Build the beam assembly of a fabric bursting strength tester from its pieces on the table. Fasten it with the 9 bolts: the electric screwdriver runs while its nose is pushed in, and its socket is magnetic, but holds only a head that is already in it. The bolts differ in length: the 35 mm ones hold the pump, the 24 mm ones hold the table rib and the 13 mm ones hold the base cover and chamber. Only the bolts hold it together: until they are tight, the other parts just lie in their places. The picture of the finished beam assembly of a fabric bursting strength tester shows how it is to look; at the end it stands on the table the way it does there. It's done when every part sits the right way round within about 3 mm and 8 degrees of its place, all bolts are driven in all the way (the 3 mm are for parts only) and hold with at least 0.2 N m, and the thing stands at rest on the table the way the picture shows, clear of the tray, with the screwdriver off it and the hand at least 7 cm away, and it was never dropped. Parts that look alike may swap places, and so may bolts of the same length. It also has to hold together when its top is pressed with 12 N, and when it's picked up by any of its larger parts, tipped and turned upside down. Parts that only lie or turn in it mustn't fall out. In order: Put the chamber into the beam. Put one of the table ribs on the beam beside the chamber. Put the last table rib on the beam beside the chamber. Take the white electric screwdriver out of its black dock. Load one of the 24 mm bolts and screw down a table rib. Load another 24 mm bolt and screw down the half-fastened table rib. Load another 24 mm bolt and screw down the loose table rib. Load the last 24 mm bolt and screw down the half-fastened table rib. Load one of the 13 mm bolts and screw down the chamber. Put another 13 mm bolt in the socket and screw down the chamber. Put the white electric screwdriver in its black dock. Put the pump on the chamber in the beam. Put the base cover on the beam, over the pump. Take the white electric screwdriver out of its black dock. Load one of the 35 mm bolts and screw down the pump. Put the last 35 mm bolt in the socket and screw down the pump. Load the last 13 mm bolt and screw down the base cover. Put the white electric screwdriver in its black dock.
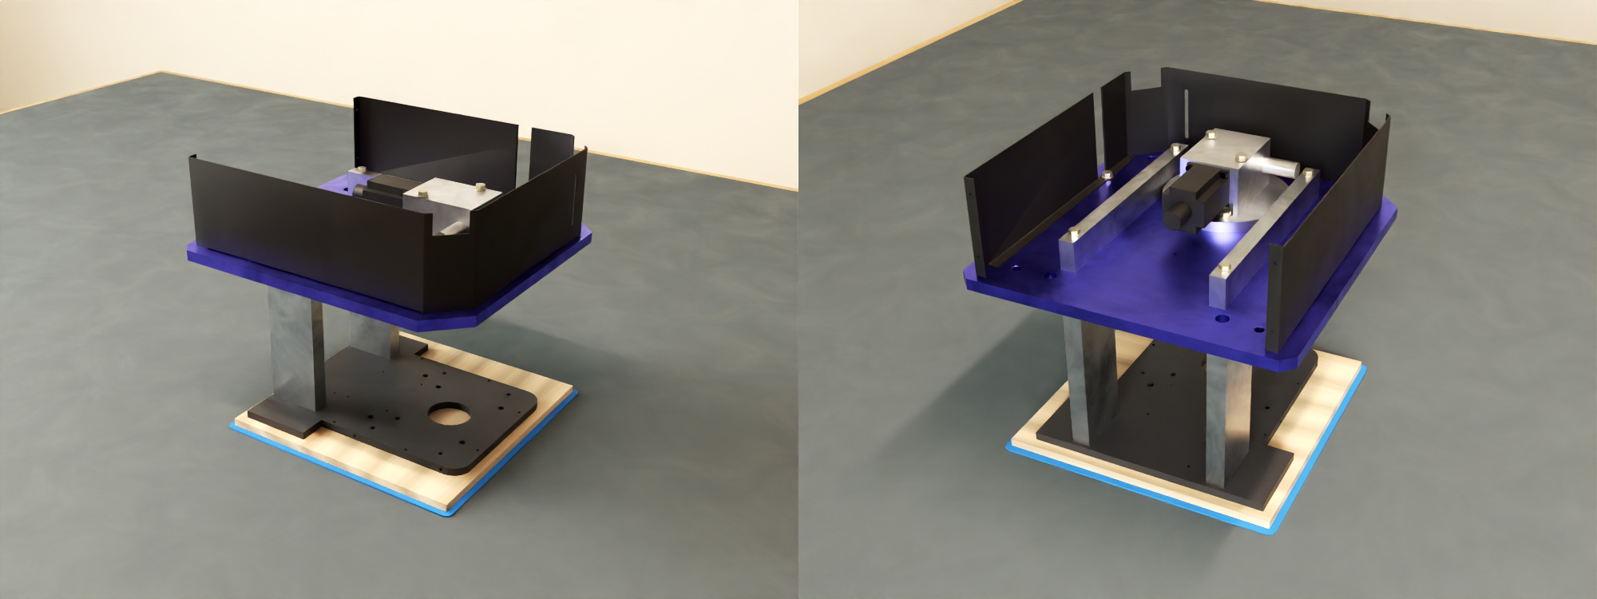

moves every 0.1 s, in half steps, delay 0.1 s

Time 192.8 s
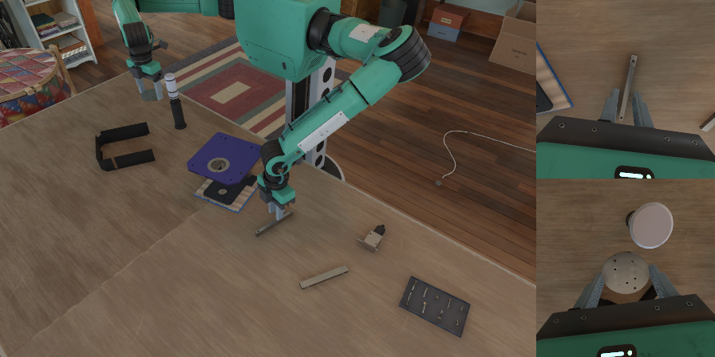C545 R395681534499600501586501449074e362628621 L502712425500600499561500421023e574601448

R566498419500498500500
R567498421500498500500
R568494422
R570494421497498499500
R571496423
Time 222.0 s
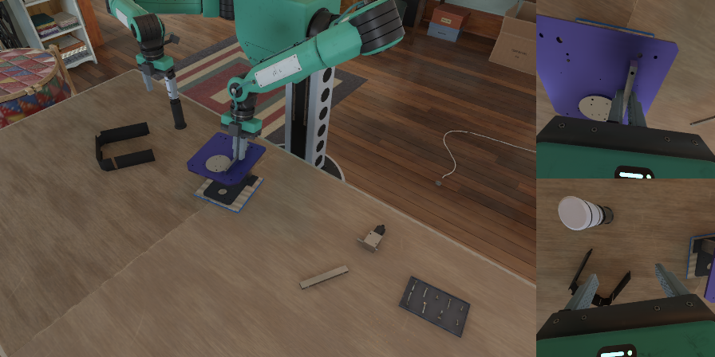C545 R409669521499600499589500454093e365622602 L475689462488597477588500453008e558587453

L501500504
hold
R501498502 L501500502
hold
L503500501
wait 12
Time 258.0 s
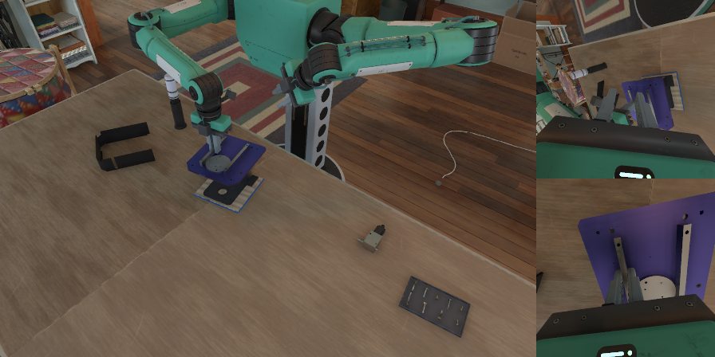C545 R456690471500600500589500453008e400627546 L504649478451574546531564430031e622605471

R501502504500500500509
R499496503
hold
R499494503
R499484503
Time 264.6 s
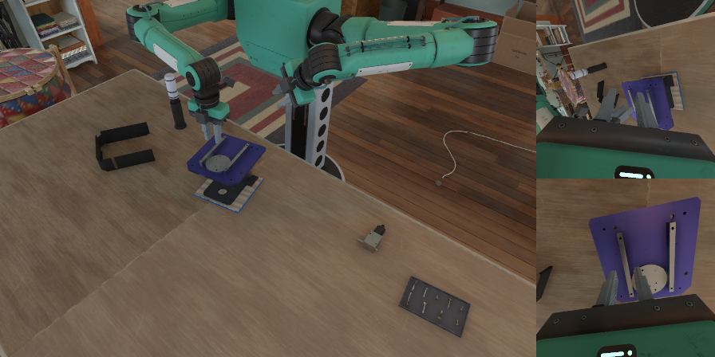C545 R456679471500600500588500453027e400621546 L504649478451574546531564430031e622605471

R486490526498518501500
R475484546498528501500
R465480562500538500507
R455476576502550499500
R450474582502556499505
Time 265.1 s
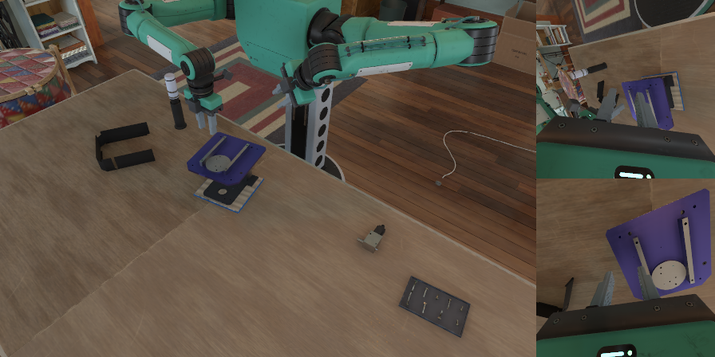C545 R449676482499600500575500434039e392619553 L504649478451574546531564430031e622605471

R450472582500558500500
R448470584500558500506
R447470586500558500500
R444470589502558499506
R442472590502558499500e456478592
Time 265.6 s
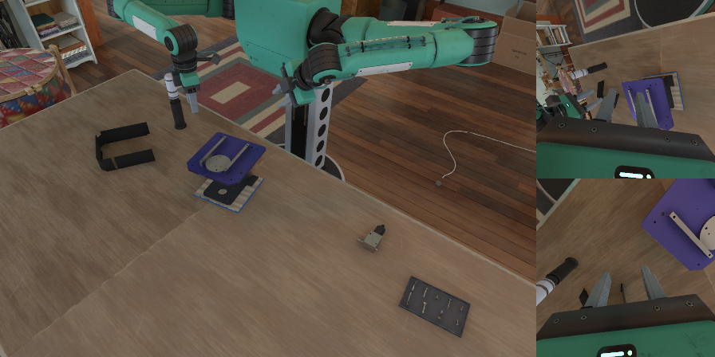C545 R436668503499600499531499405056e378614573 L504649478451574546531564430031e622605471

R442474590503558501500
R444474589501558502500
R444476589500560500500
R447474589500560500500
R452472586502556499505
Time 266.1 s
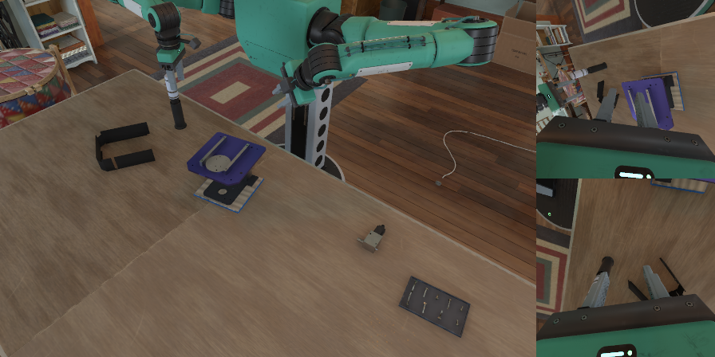C545 R421662526499600499477499403056e367610599 L504649478451574546531564430031e622605471

R456472581502552499500e490490596
R458476574502550499500
R468488560501540502497
R477500545501528502500
R486516526502516499500
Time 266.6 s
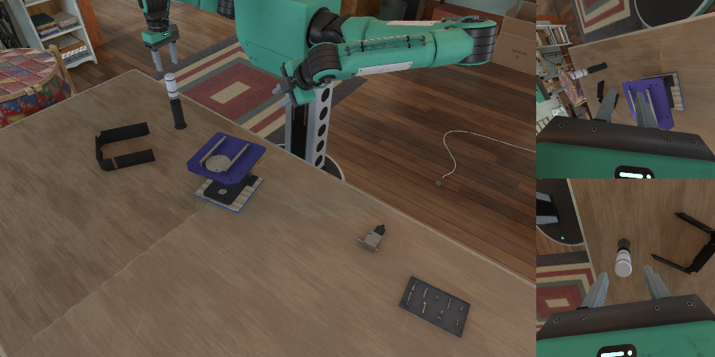C545 R411657545499600500438499421058e364608624 L504648478451574546531564430031e622605471

R493524512
R499518506500502500500
hold
hold
hold
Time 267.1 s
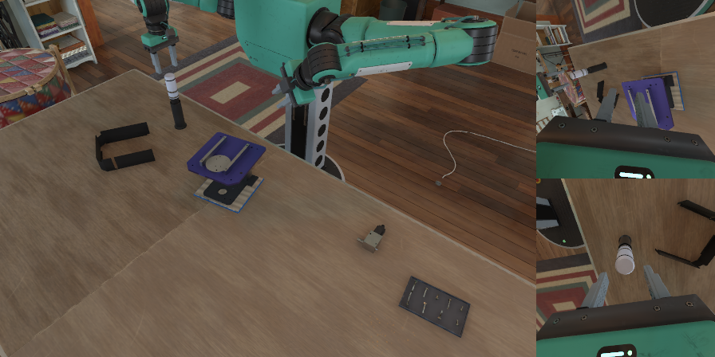C545 R409661547500600500434500425058e364611628 L504649478451574546531564430031e622605471

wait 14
R501502502
R503516501
R506530501
R504546502
R502556503e497518495
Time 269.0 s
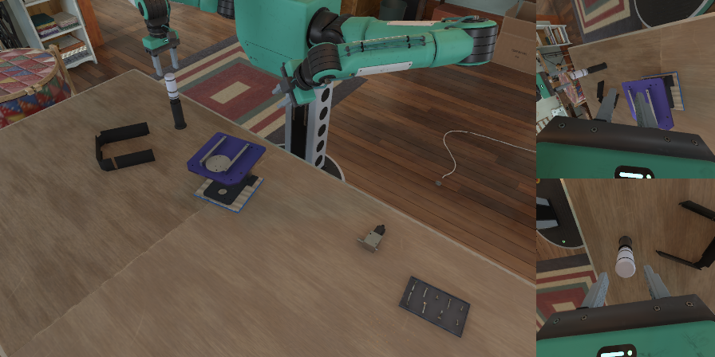C545 R410664547500600500434500425058e364612627 L504649478451574546531564430031e622605471

R501560502
R500560500
R500554500
R500544500
R499534503
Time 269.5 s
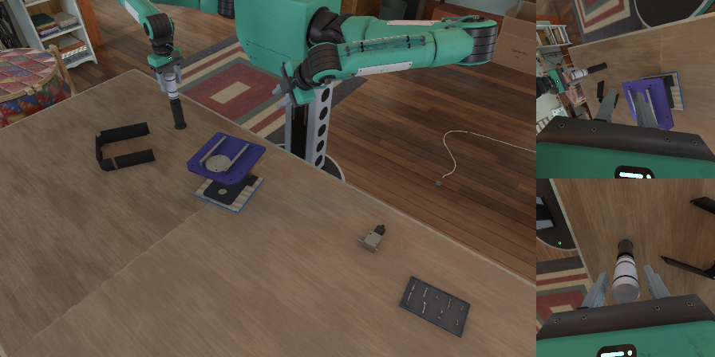C545 R410680547500600500434500424058e363619626 L504649478451574546531564430031e622605471

R501524504
R501512504
R501502502
hold
R501498502500500500460
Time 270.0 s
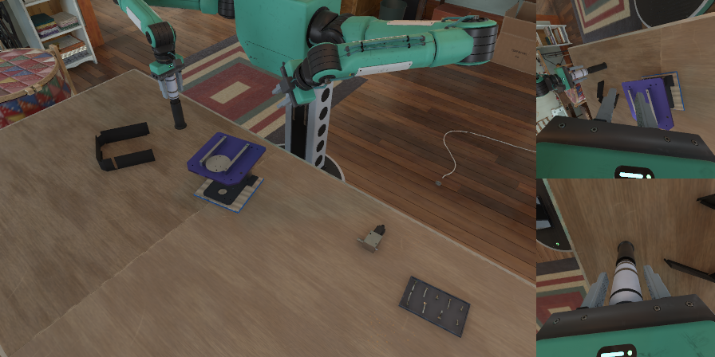C545 R410685547500600500434500424058e362621626 L504649478451574546531564430031e622605471

R499500503500500500460
R499500503500500500460
R499500503500500500490
R501500502500500500490
R501500502500500500490
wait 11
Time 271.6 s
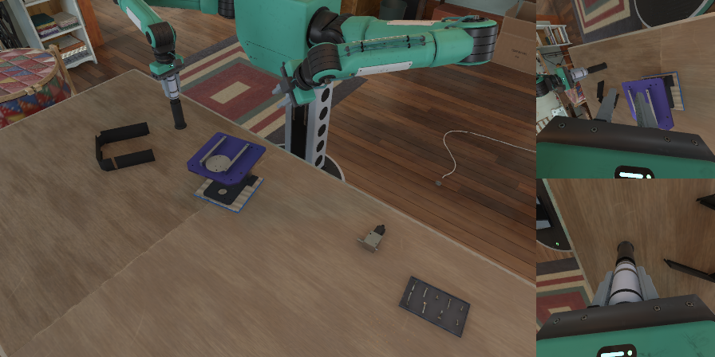C545 R410685547500600500434500424037e362621626 L504649478451574546531564430031e622605471

hold
R499492503
R501476502
R501454502
R501432502e506466501
R499422503
R501418502
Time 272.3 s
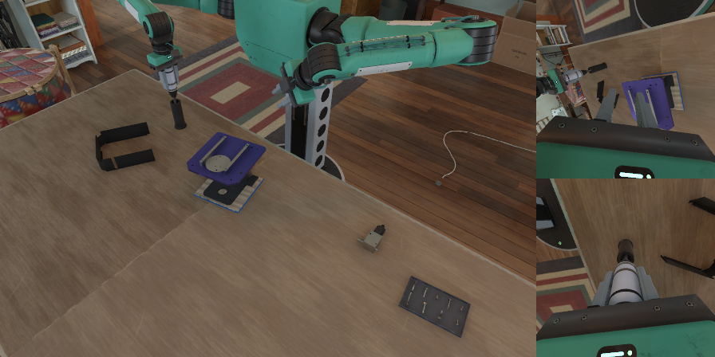C545 R410675547500600500434500424037e363618627 L504649478451574546531564430031e622605471

R502420503
R504420502
R504420502e508462497
R501424502
R498434501
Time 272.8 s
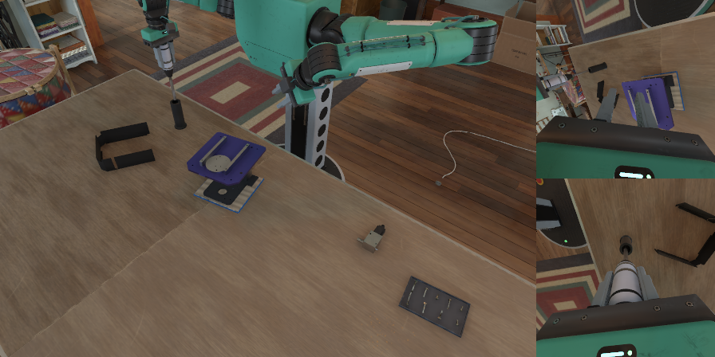C545 R410655547500600500434500425037e364609627 L504648478451574546531564430031e622605471

R498450501
R499466503
hold
hold
hold
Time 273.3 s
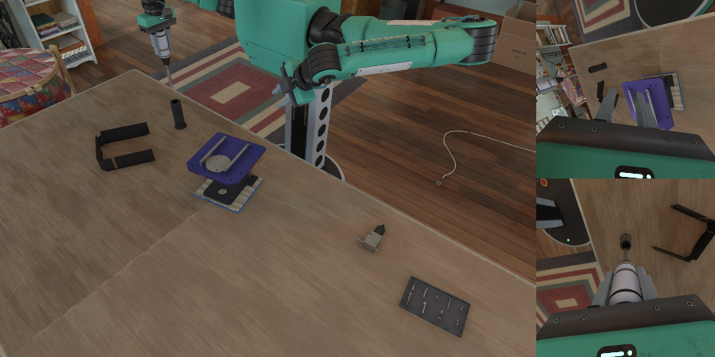C545 R410646547500600500434500425037e365604627 L504649478451574546531564430031e622605471

hold
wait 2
B500504500
B500513500
B500523500
B500533500
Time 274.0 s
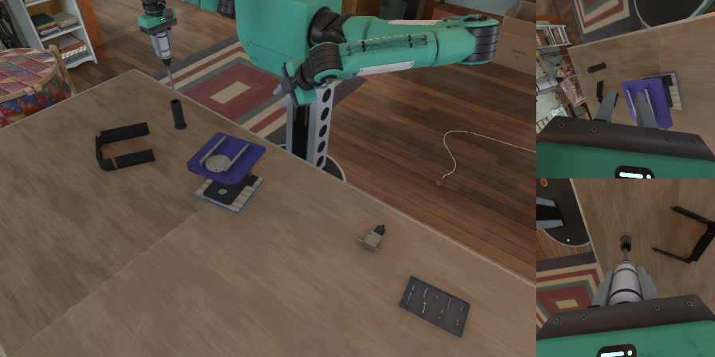C545 R412646545500600500434500425037e367604626 L505648477451574546531564430031e624605470

B500542500
R506494498501500502500 B500550500
B500556500
B500562500
B500567500
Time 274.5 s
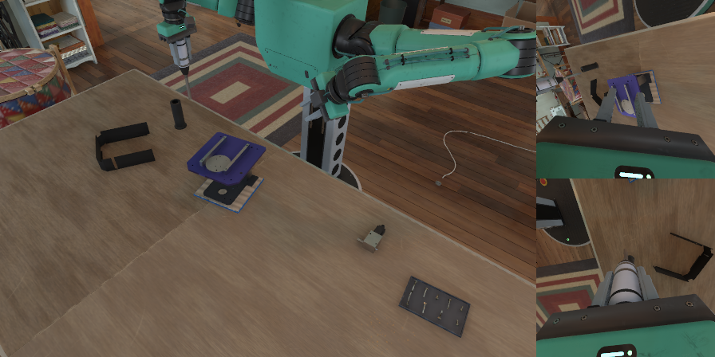C545 R431646529500600501434500425037e384604610 L525648460451574546531564430031e641605455

B500570500
B500571500
B500571500
B500569500
B500565500
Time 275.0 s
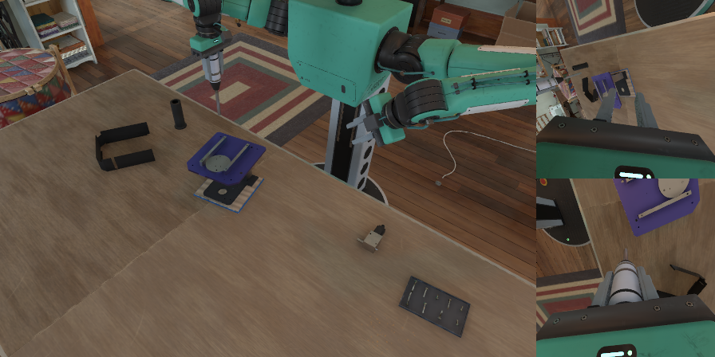C545 R460646504499600501434500425037e412604586 L553649435451574546531564430031e669605431

B500561500
B500555500
R498498504 B500548500
B500539500
B500530500
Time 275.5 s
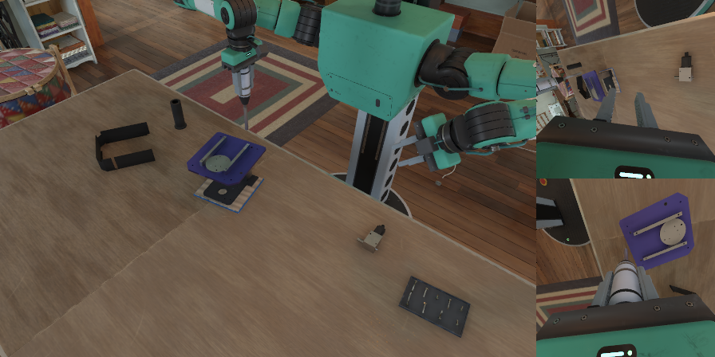C545 R482646484499600501434500425037e435604566 L575649416451574546531565430031e692605411

B500520500
B500510500
hold
hold
hold
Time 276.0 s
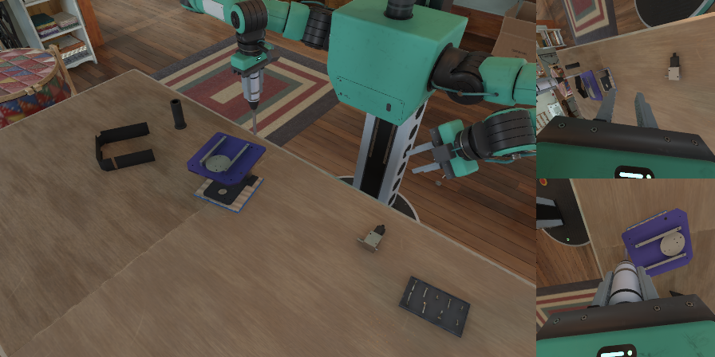C545 R487646480499600501434500425037e442604561 L580649411451574546531564430031e699604404

hold
hold
hold
hold
hold
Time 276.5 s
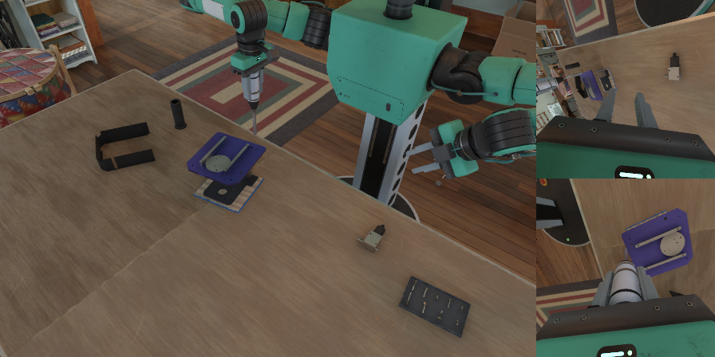C545 R487646480499600501434500425037e442604560 L580649411451574546531564430031e699605404

hold
hold
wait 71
L502500499499500498503
L504510488497498495500
L508522473496494491491
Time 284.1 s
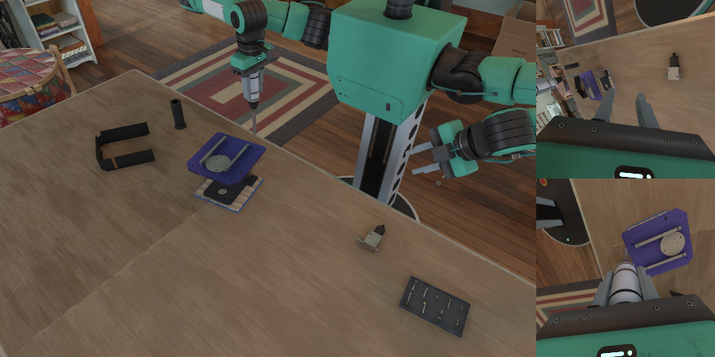C545 R487646480499600501434500425037e442604560 L580649411451575546532564430034e699604404

L514538457494490485500
L516552441490488478492
L516560431489486473500
L517560426488484472495
L520564426485482471500
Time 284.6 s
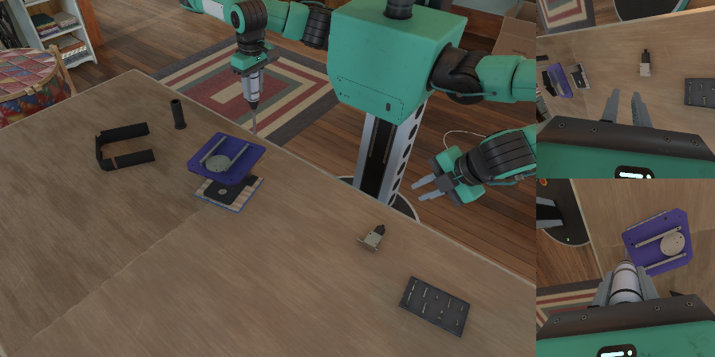C545 R487646480499600501434500425037e442604560 L584662396462585536549552430015e694597403

L523566427484482472496
L524566425485482474500
L527566422483482475500
L525564420480482475500
L523562424480480475500e424468477
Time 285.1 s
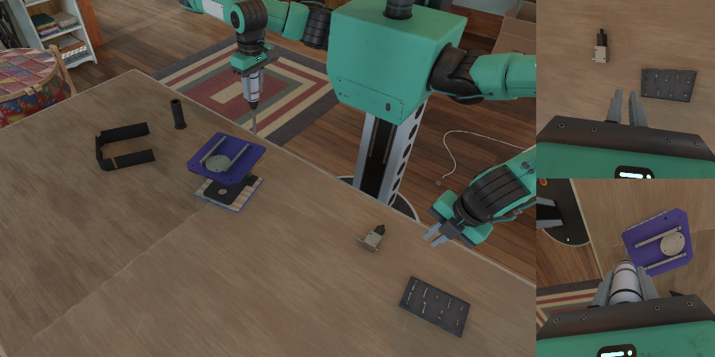C545 R487646480499600501434500425037e442604560 L590679375479596519570528434011e680588399

L520562426482480476500
L518562430481482479503
L518558442483484482500
L517550457487486485495e433498480
L510544476492492491500
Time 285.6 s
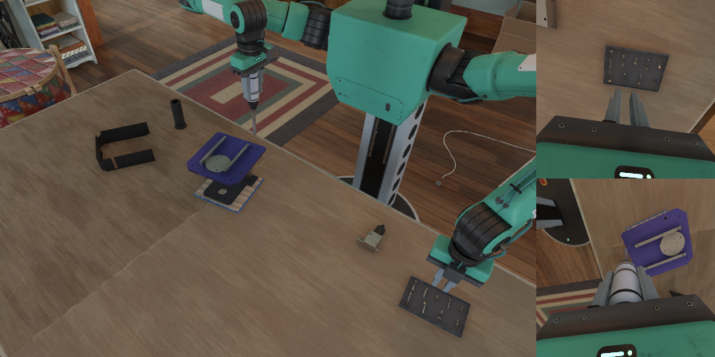C545 R487646480499600501434500425037e442604560 L595696357497600502583504444014e662583392

L504534492
L501518502
L501504502
hold
hold
hold
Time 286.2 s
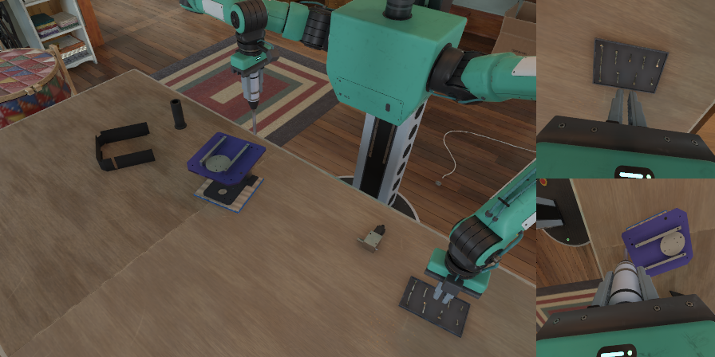C545 R487646480499600501434500425037e442604560 L595702355500600500584500446009e656584390

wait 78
L499500503
L496516505500494500500
L490536507500490500500
L485554510500486500500
L482560512500484500500e465538473
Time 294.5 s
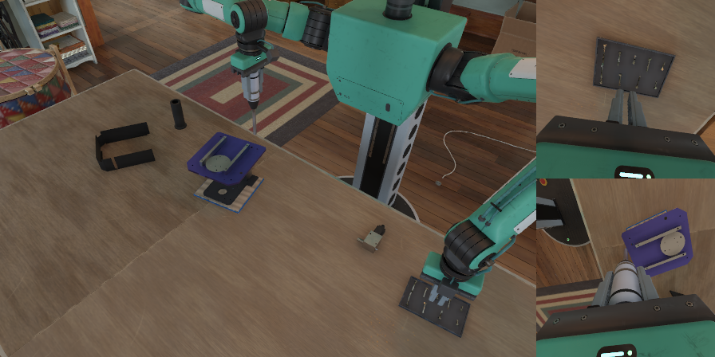C545 R487646480499600501434500425037e442604560 L594708356500600500587500450009e653586388

L485552510500488500500
L493540507
L498526504498498501500
L498518501
L500512500
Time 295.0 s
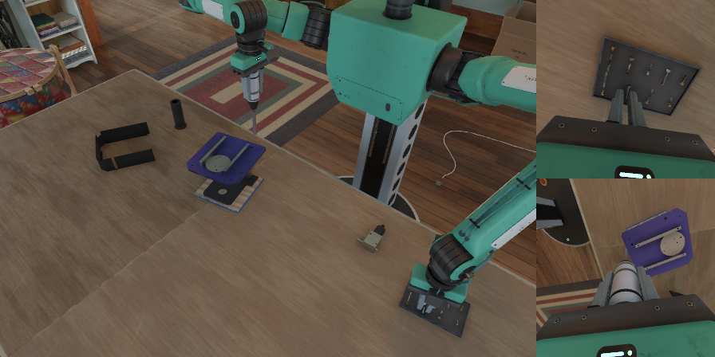C545 R487646480499600501434500425037e442604560 L591719357500600500590500457009e646593384

L501508502500500500500
L501504502
L501504502
L501504502500500500503
L501504502500500500503
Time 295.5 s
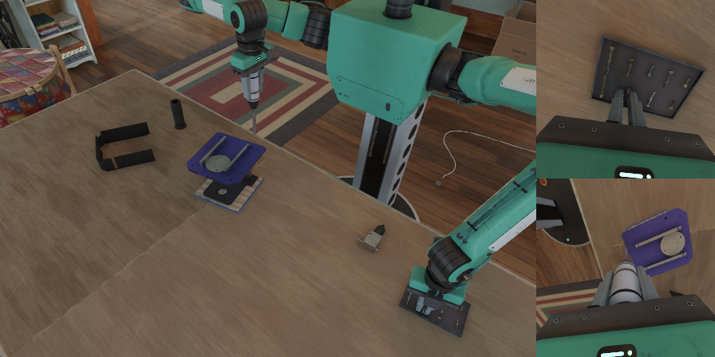C545 R487646480499600501434500425037e442604560 L591721357500600500590500457009e645594383

L501504502500500500503
L502504503500500500495
hold
hold
hold
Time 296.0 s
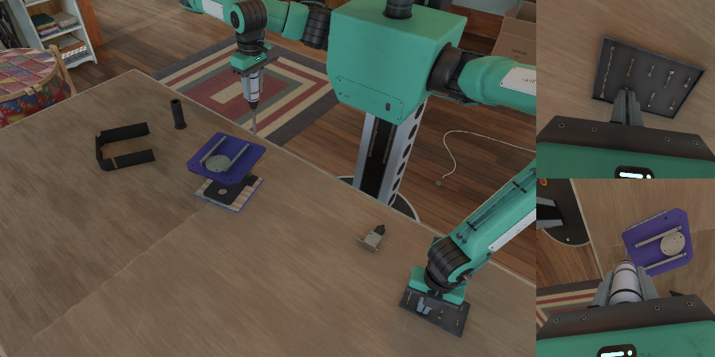C545 R487646480500600501434500425037e442604560 L591721357500600500590500457003e644594383

L503504501500500500495
hold
hold
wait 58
L504502502
L503490501
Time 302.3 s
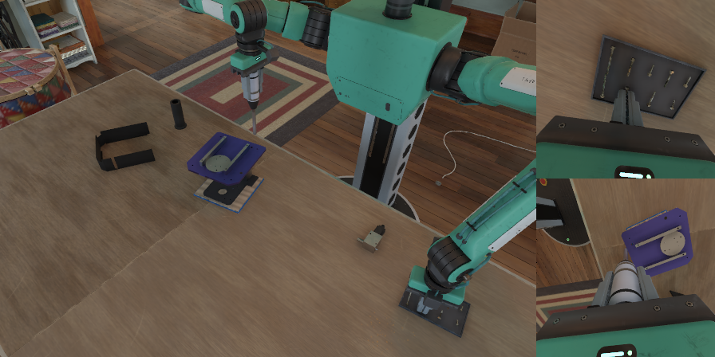C545 R487646480500600501434500425037e442604560 L591721357500600500590500457002e645594383

L504472499
L501444502
L499422506
L499410506
L501410502
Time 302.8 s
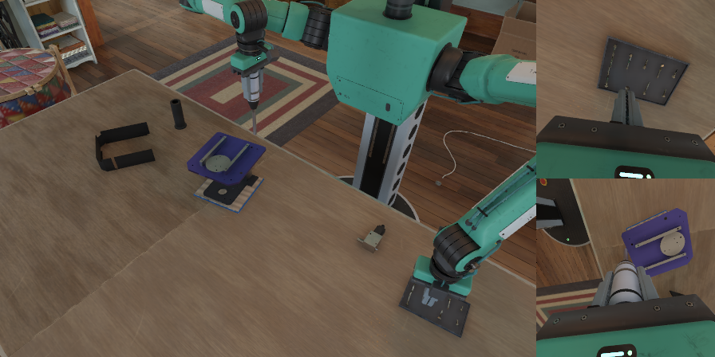C545 R487646480499600501434500425037e442604560 L591709357500600499590500457002e650589386

L500426500
L500446500
L501472502
L501488502
hold
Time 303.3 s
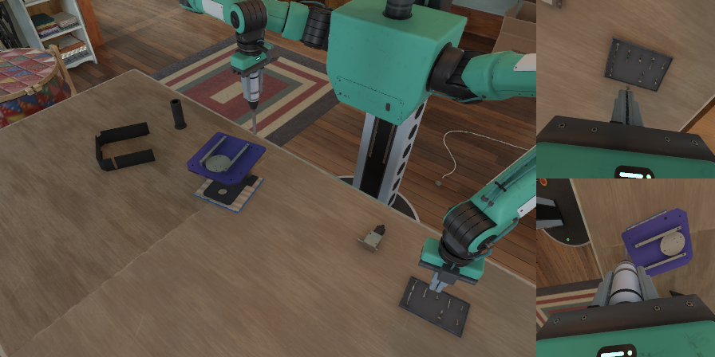C545 R487646480499600501434500425037e442604560 L591695357500600500590500457002e656582391

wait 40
L503498501
L504496499
L511492498500498500500
L515486494501494502500
L523482491501492502500e514496507
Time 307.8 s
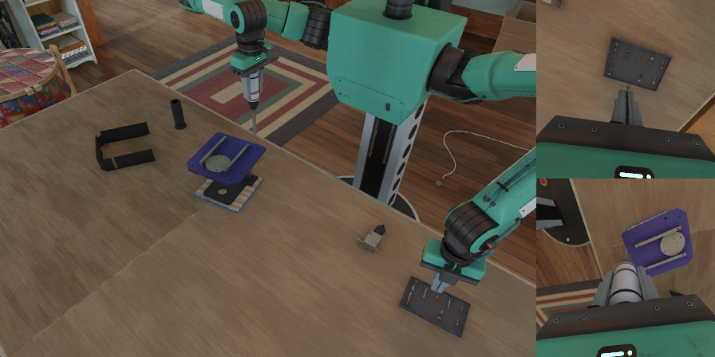C545 R487646480500600501434500425037e442604560 L592694356500600500590500457002e657582391

L529480490502490499500
L535476488502488499500
L540474487503486501500
L547472487503484501500
L550470488503482501500
